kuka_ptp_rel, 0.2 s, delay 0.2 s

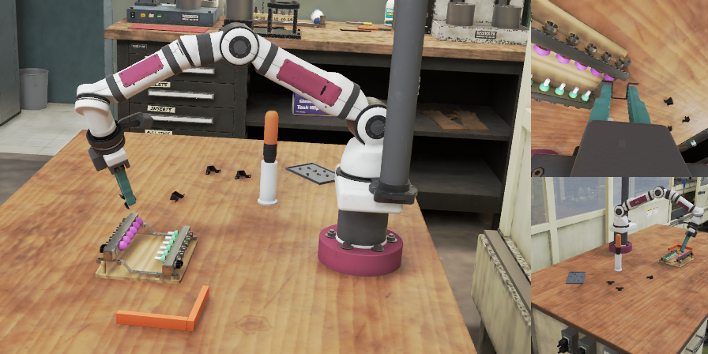R joints -12 56 63 -52 93 -36, 477 0 108, -16 -43 -89, 50 -81 31, 19. Camera 150 1472 652, 3 -95 -31, -100 -5 5

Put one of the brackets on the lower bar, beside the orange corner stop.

PTP_REL {A1 -6.76, A2 2.54, A3 -0.82, A4 -6.32, A5 7.17, A6 -8.07}
GRIP(9.4)
